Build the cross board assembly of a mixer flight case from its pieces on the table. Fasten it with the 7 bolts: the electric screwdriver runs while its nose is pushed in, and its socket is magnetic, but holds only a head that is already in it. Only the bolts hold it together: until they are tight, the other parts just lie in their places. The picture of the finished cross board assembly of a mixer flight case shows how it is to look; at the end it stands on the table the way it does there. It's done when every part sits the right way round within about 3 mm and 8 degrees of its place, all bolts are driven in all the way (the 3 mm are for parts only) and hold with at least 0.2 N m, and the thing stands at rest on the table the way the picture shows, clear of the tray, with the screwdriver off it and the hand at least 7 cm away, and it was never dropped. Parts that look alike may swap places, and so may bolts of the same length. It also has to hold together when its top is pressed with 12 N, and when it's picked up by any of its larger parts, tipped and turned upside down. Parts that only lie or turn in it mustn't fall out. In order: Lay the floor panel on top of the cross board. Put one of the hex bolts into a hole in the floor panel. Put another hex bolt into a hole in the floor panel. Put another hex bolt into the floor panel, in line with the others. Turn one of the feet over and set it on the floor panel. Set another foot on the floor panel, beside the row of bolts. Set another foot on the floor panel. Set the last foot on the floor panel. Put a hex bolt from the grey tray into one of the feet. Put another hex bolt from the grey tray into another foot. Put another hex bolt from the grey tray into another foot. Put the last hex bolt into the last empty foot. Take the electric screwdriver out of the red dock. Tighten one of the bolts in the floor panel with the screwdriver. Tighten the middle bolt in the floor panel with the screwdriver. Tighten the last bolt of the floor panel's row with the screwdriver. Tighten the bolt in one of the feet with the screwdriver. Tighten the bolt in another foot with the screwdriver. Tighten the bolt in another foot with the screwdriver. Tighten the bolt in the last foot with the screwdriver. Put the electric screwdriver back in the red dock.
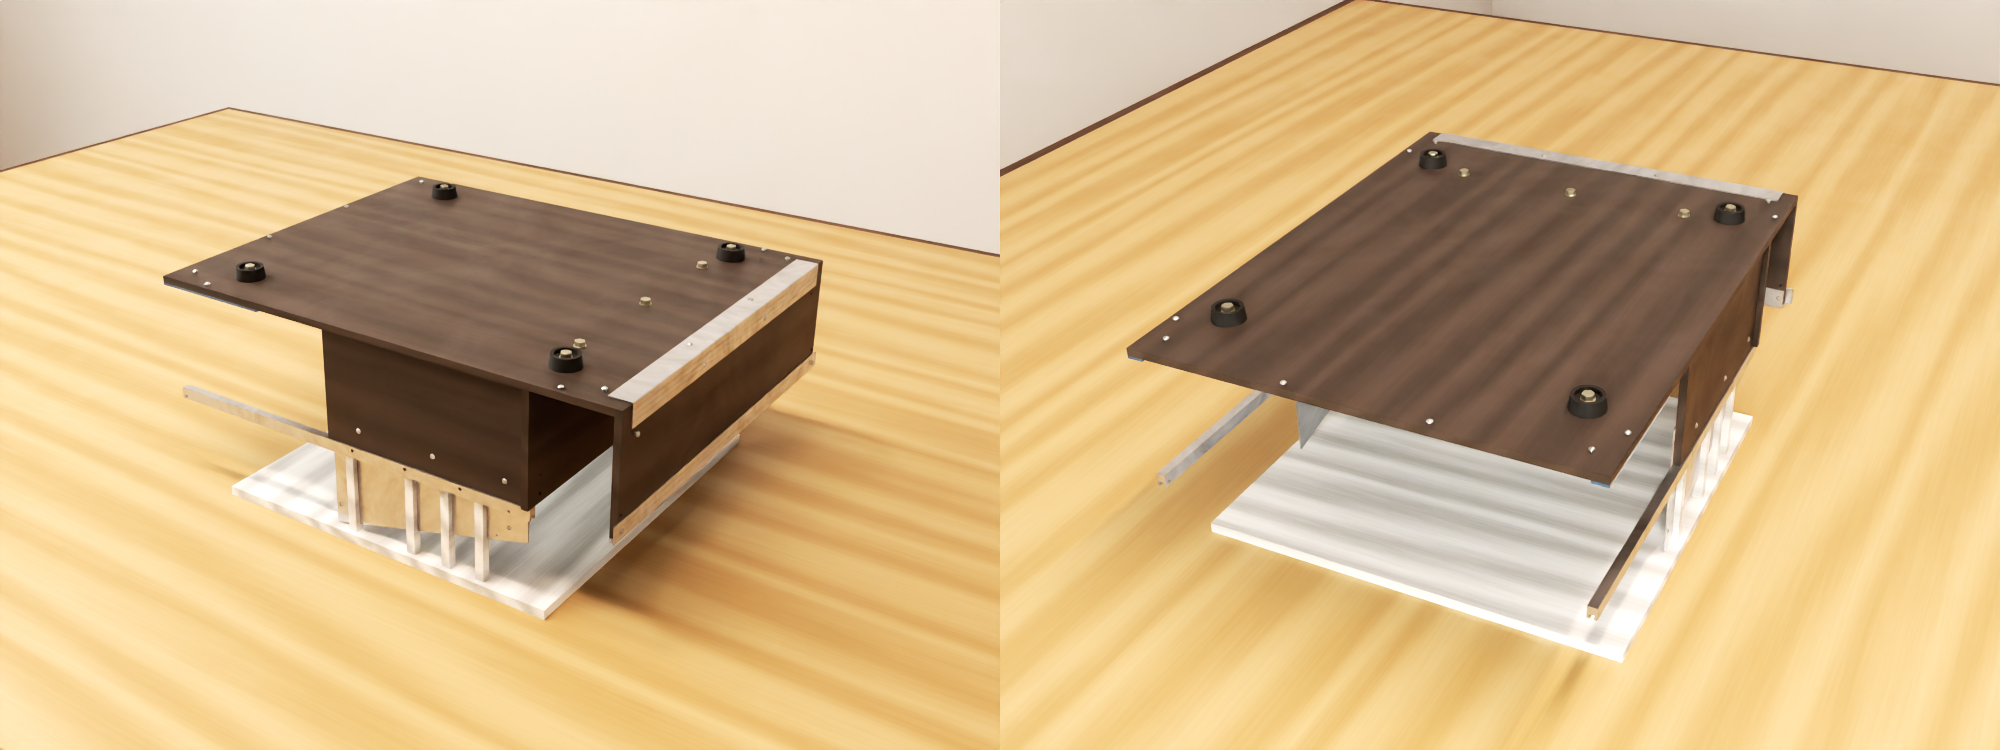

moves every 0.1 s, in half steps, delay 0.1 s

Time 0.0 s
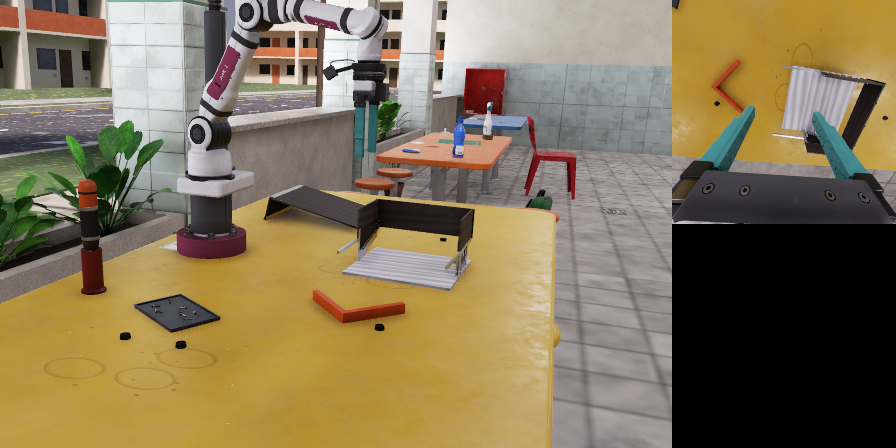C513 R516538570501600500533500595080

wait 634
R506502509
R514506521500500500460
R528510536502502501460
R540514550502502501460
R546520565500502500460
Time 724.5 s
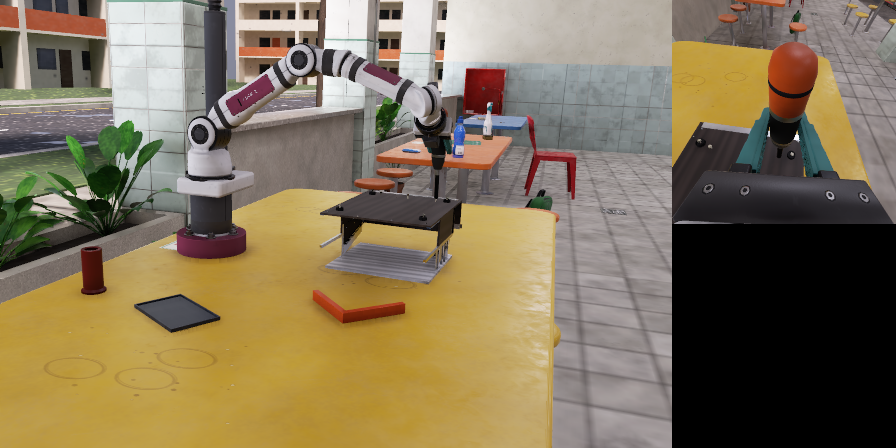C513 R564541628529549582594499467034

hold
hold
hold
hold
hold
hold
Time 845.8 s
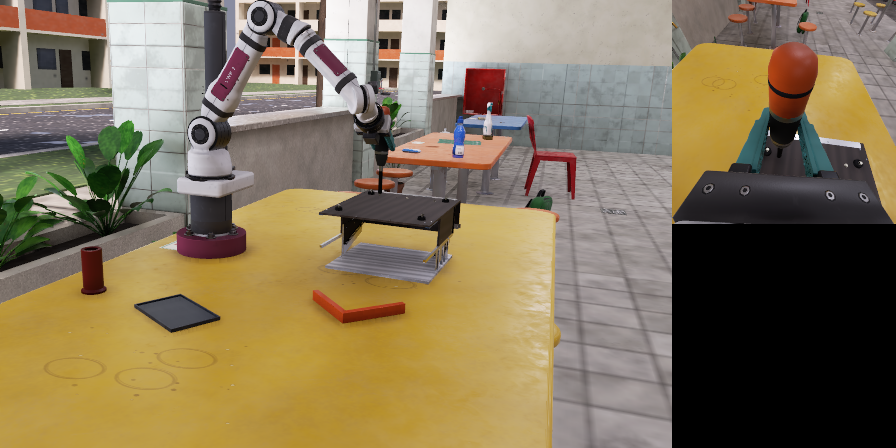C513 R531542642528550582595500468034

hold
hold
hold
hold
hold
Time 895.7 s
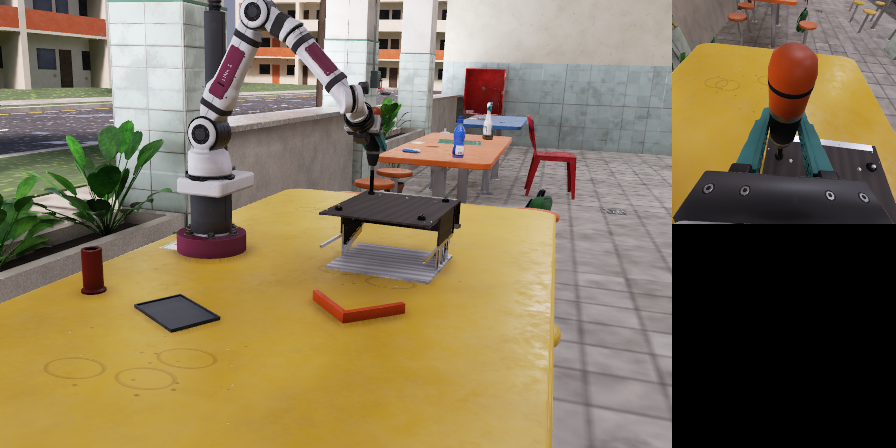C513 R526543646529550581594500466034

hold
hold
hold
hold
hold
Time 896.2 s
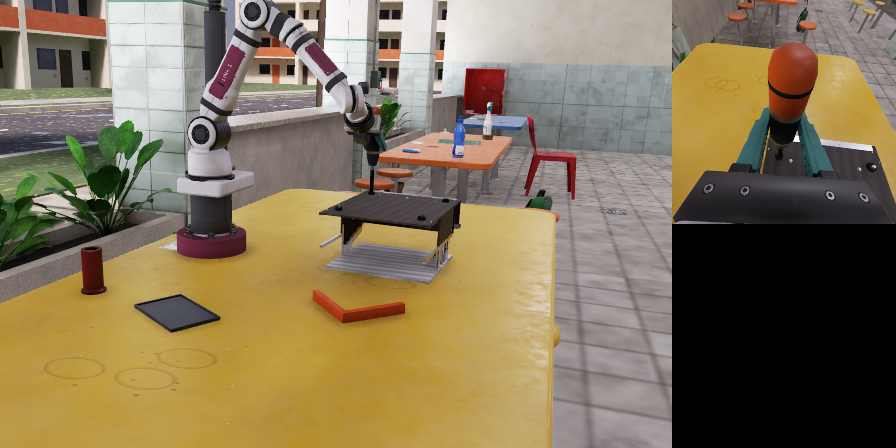C513 R526543646529550581594500466034

hold
hold
hold
hold
hold
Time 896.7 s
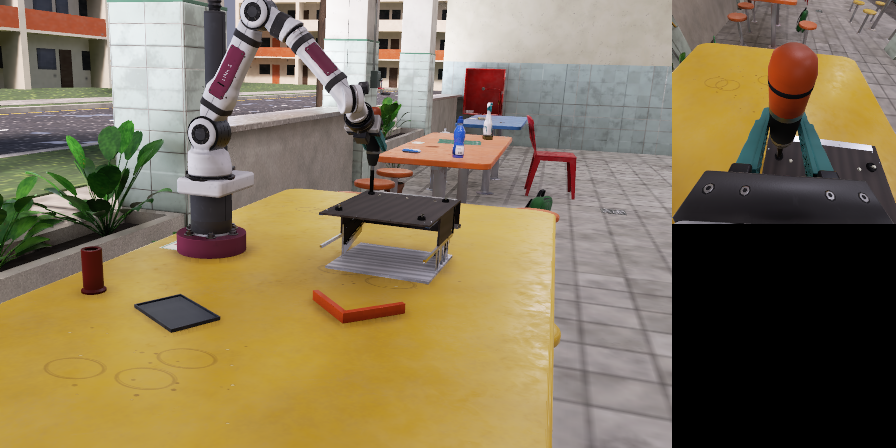C513 R526543646529550581594500466034

hold
hold
hold
hold
hold
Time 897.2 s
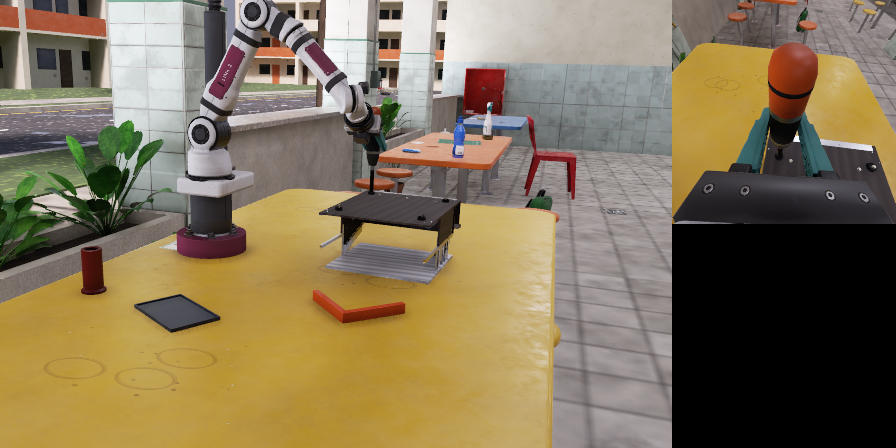C513 R526543646529551581594500466034

hold
hold
hold
hold
hold
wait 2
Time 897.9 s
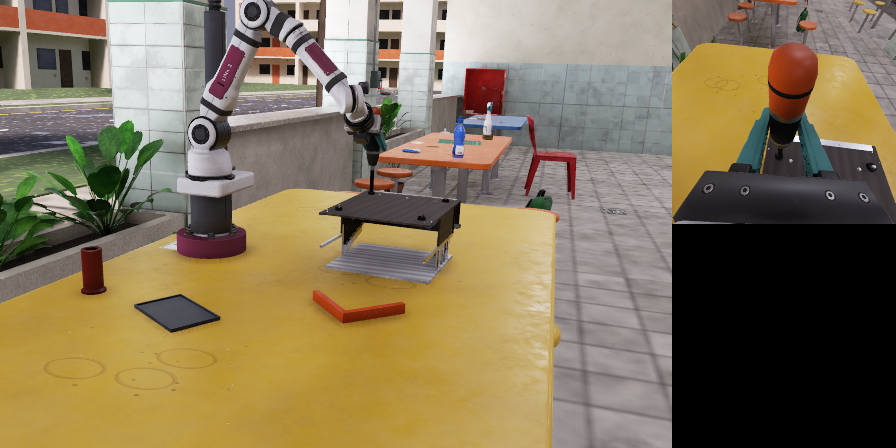C513 R526543646529551581594500466034

hold
hold
hold
hold
hold
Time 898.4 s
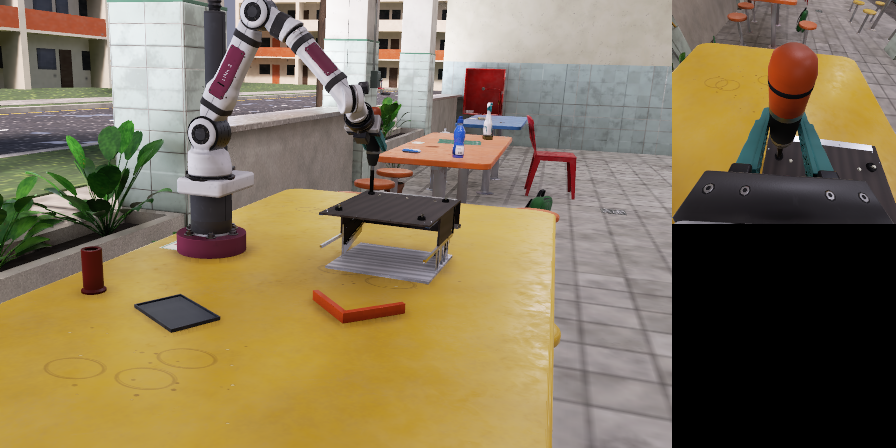C513 R526543646529551581594500466034

hold
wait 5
R500500500
R500498500500500503500
R504498498501500506500
R508500496503500510500
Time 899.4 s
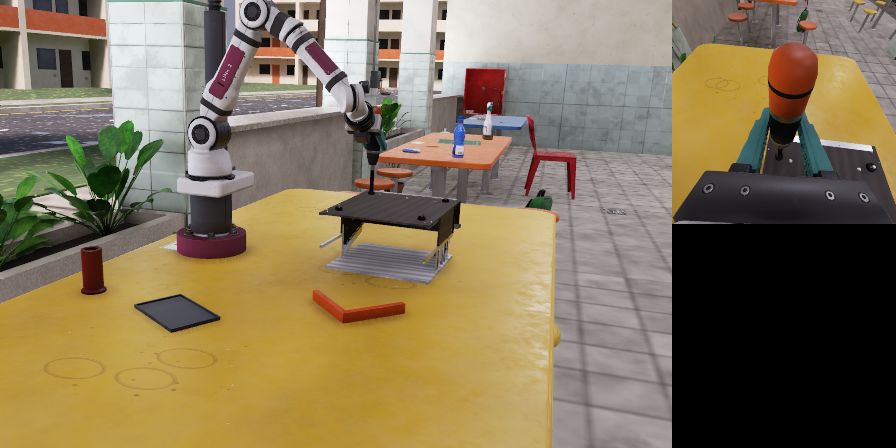C513 R526542646529551581594500466034

R515502494505500516500
R519502492505502519500
R520502493507502520500
R522504494507502520500
R522504494507502520500
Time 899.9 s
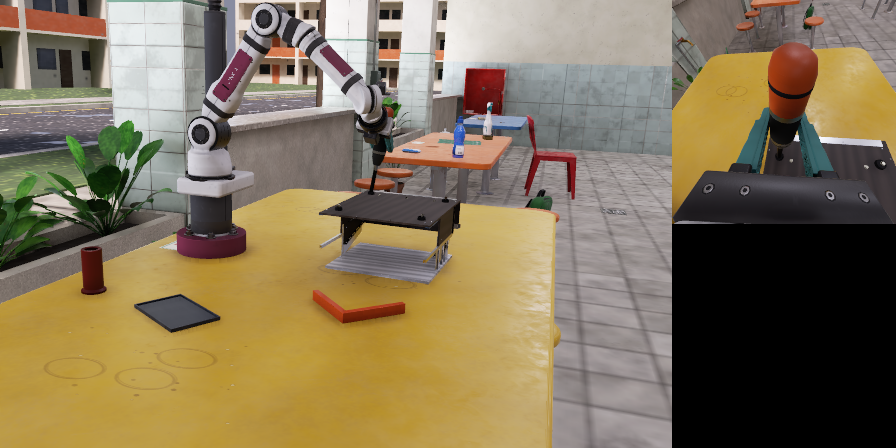C513 R531543644519550585592520468034

R519502495507502518500
R518502493505502516500
R515502494505502514500
R511498496504502508500
R504494498
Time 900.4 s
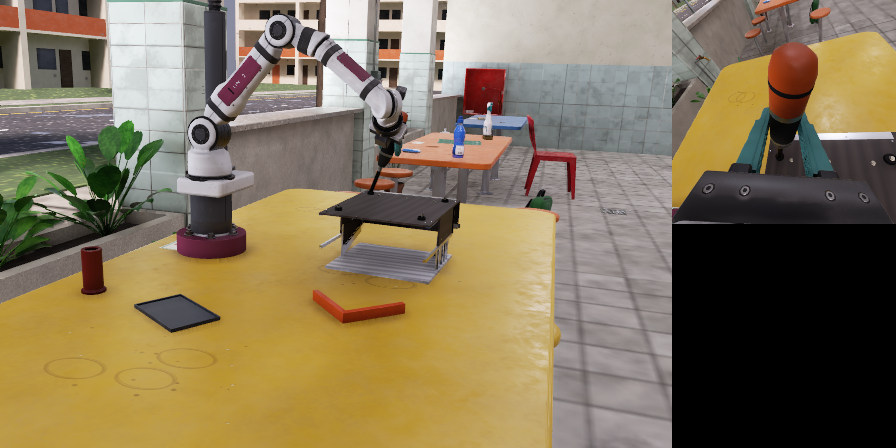C513 R535543643512548587588534468034

R497486500500502497500
R493478502499500492500
R488470503495500486500
R489468502494500485500
R504480498496500489500
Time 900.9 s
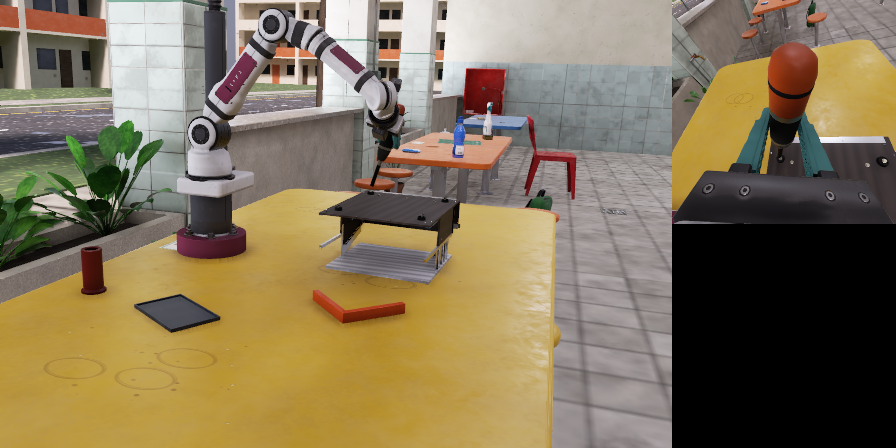C513 R534538643517549585590527467034

R524494491498502493500
R546498482499506492500
R565496474496508489500
R580496468494510485500
R587496465495512484500
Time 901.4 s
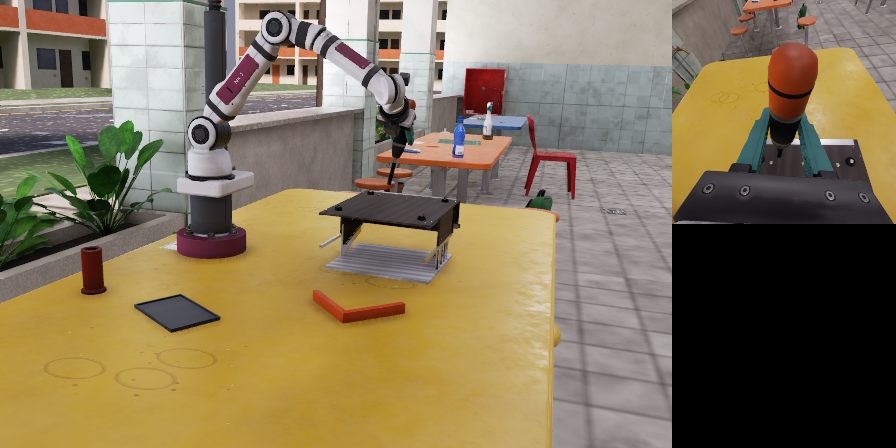C513 R545537639523551583591519463034

R589494462495512484500
R586494463495512484500
R578494467494512485500
R566496472495512486500
R549498482496508489500
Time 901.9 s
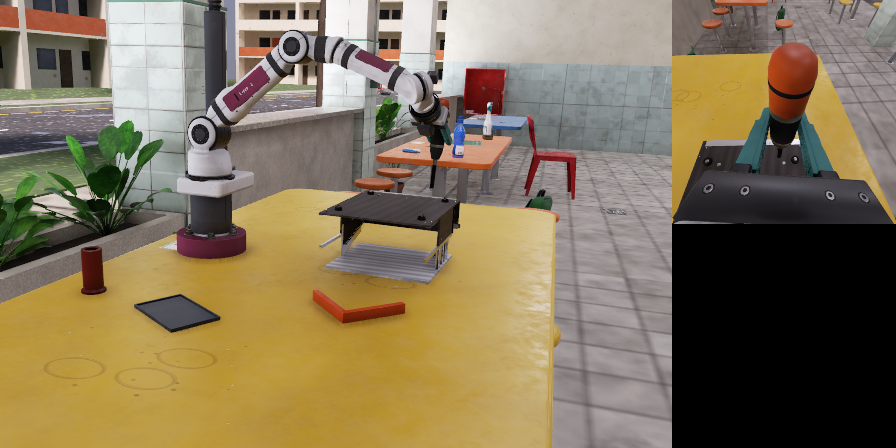C513 R566536630537551578589505455034

R531500489498506493500
R515502494
R505504496
hold
R500502500
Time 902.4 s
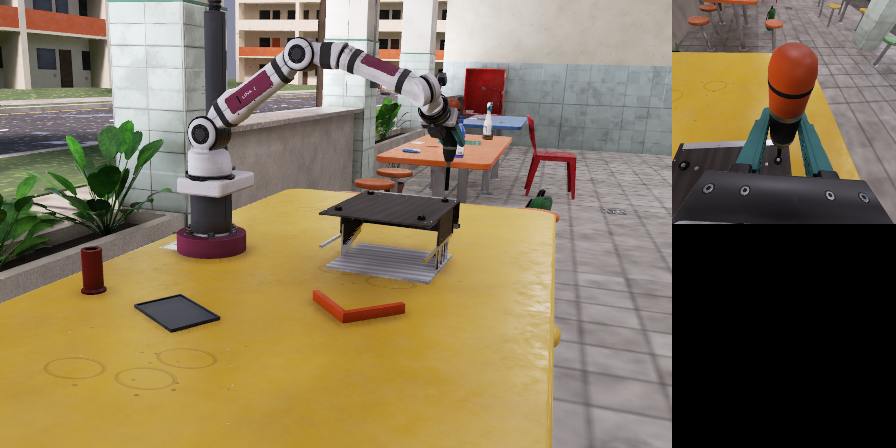C513 R572536627542550576588501452034

hold
hold
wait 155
R498502499
R497504498500498500500
R495506496
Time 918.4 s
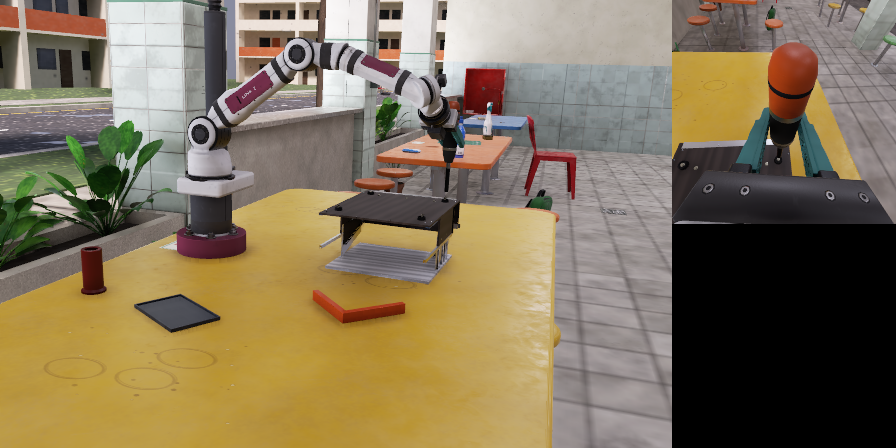C513 R572537627541550576588501452034

R495506496500498500500
R497508498
R500508497
R501506498
R500504500
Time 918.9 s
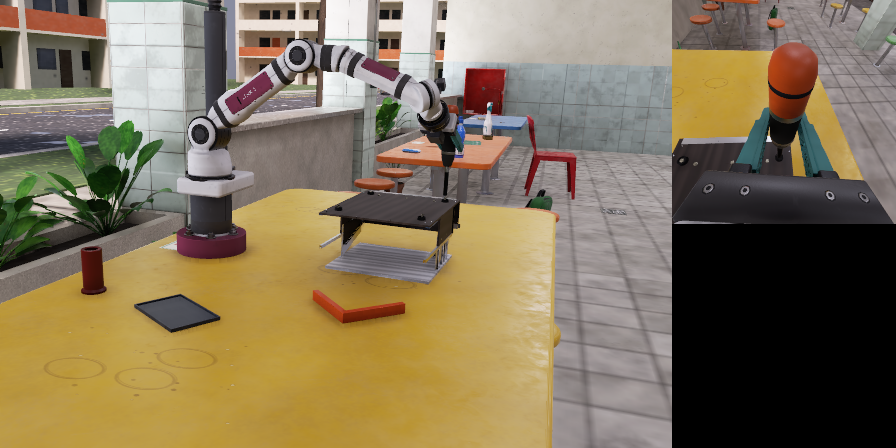C513 R571540627540550576588501453034

hold
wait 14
R501498498500502500500
R503498500
hold
hold
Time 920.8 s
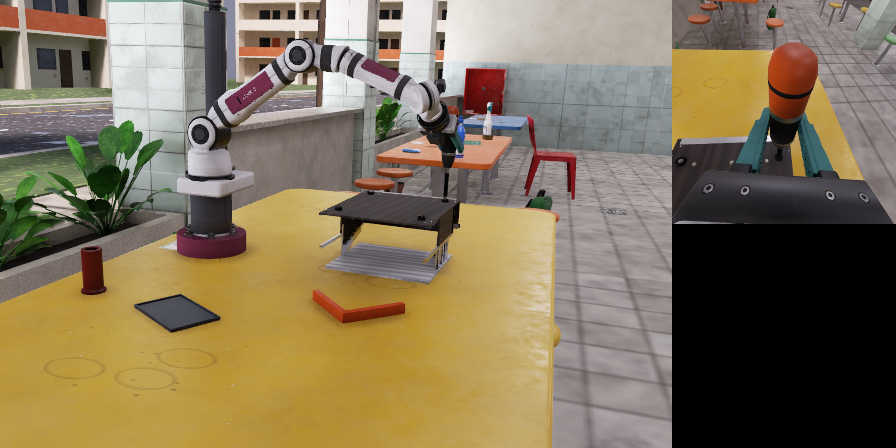C513 R572540627541550576588501452034

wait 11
R498500499
R498504499
R500504500
R500504500
R500504500
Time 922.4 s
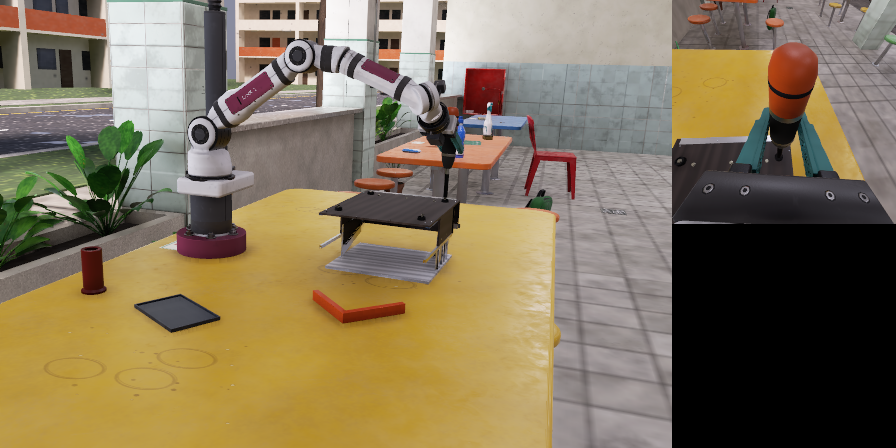C513 R571540627541550576588501452034

R500508500
hold
hold
hold
hold
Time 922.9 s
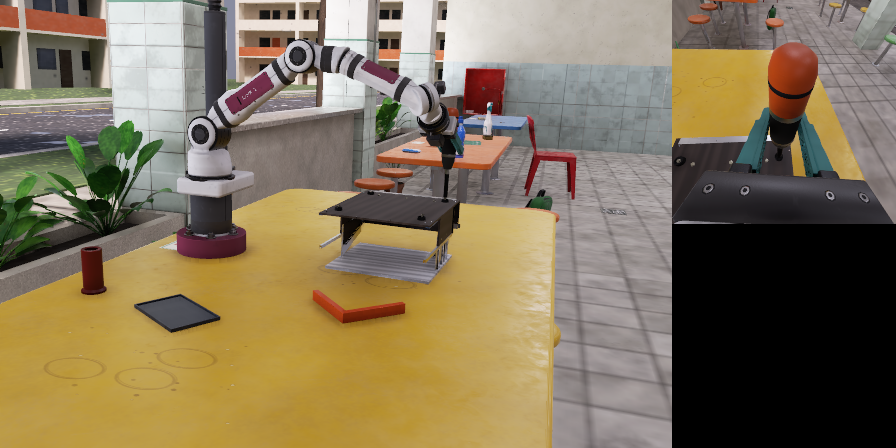C513 R571541627541550576588501452034

hold
hold
hold
hold
hold
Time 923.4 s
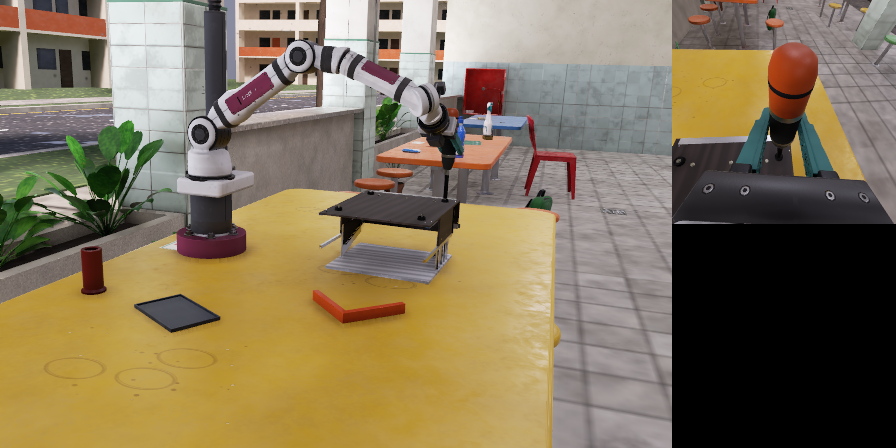C513 R571541627541550576588501452034

hold
hold
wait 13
R500504500
R500506500
R500508500
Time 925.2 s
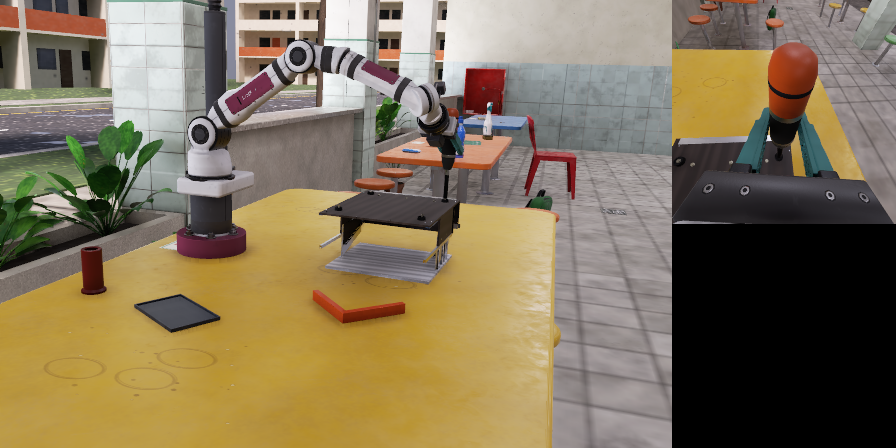C513 R571541627541550576588501452034

hold
hold
R500506500
hold
hold
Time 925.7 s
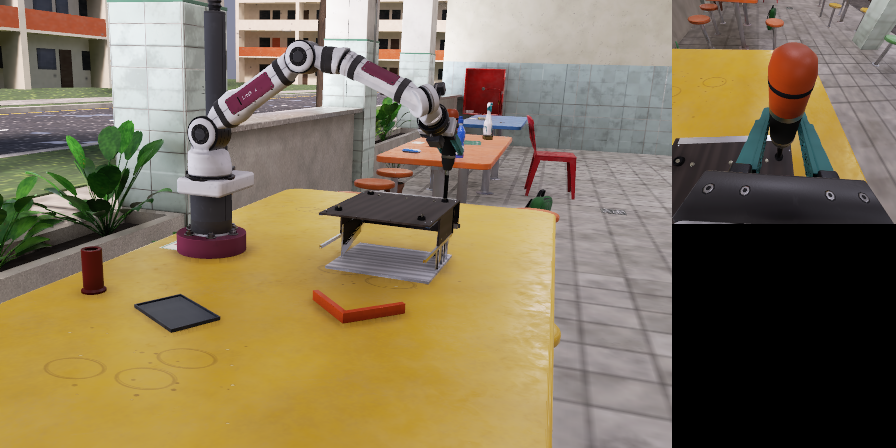C513 R571542627541550576588501452034

hold
hold
R500506500
hold
hold
